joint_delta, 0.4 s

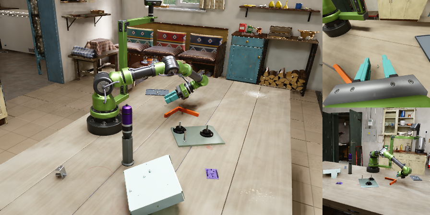R joints -37 74 40 59 -55 136 -11, 159 369 802, -75 -43 -51, -50 86 1, 35. Camera 668 -895 1361, -36 84 -41, 91 41 4

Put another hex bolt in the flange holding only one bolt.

R500500500500500500500497
